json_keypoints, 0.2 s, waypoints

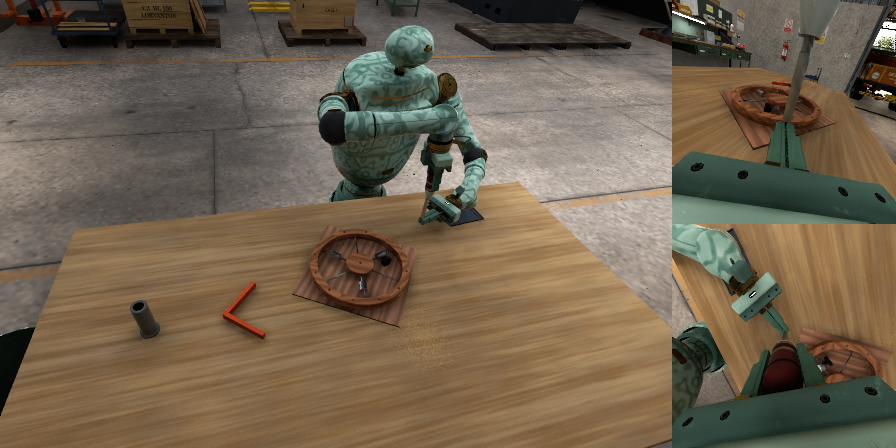R 503 -120 1001, 4 10 -99, 93 -36 0, 35. L 501 -112 844, 7 -99 -9, -100 -7 0, 1. Base. Camera 1128 -873 1631, -62 41 -66, 50 86 6
{"right": {"points": [498.1, -131.6, 1120.0, 477.3, -109.6, 1000.7, 528.2, -129.6, 1000.7]}, "left": {"points": [493.0, 7.1, 854.2, 490.9, -112.9, 843.9, 511.9, -111.5, 843.9]}, "base": [0.0, 0.0, 0.000]}

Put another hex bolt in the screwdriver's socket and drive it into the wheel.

{"right": {"points": [498.0, -131.6, 1120.6, 481.7, -111.4, 1001.4, 523.3, -127.7, 1001.3]}, "left": {"points": [493.5, 7.0, 854.4, 484.0, -113.5, 844.2, 520.0, -111.0, 844.3]}}
